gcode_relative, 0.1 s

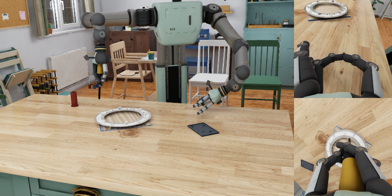R 515 -546 235, 25 -5 -97, -84 -52 -19, 21, tips 0 -3 143, 23 -8 141, 0 36 147, -23 -10 140. L 516 -27 51, -30 -82 -49, -94 34 0, 0, tips 0 9 128, 23 -88 140, 0 -4 130, -23 -89 140. Base. Camera 2193 -628 622, -94 18 -28, 20 98 -4

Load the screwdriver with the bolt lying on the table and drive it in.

T1 G91 G1 X-1.5 Y-1.7 Z-16.5 A0.0 B0.0 C0.0 S6.0
